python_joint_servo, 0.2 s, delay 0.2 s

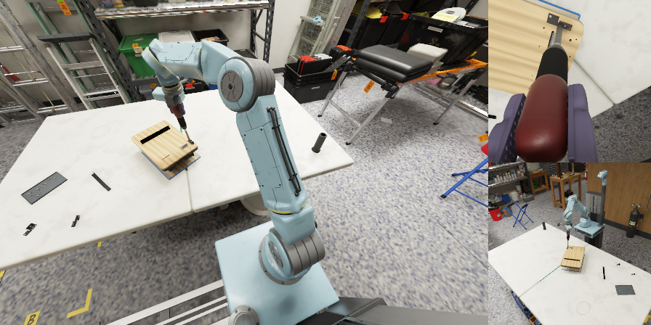R joints -4 38 32 67 -51 91 -143, 627 202 291, 9 -3 -100, -50 -87 -2, 34. Torso joints 452. Base. Camera 11 159 673, 59 -21 -78, -34 -94 0
arm.servo_j([-0.065, 0.662, 0.561, 1.176, -0.888, 1.595, -2.489])
arm.gripper.move(0.034)
torso.move(0.452)
base.move(0.000, 0.000, 0.000)

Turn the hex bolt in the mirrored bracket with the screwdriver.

arm.servo_j([-0.105, 0.641, 0.489, 1.195, -0.819, 1.565, -2.066])
arm.gripper.move(0.025)
